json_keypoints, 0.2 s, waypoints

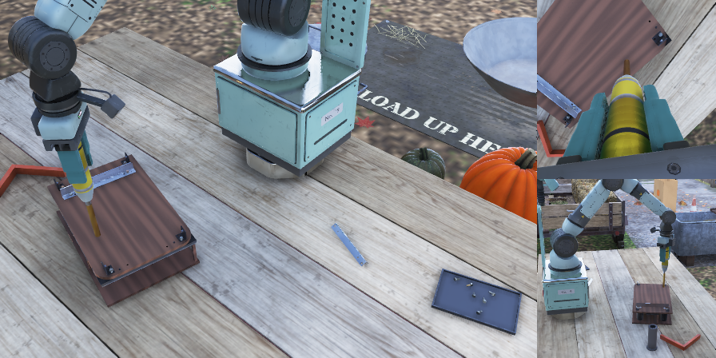R 506 -21 263, -1 0 -100, 73 68 0, 35. Camera 835 708 871, -56 -51 -66, -67 75 -1
{"arm": {"points": [507.0, -21.1, 383.2, 486.3, -39.4, 263.2, 526.4, -1.9, 263.2]}}

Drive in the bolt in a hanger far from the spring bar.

{"arm": {"points": [517.1, 19.7, 380.6, 509.4, 13.3, 260.6, 523.9, 27.1, 260.6]}}
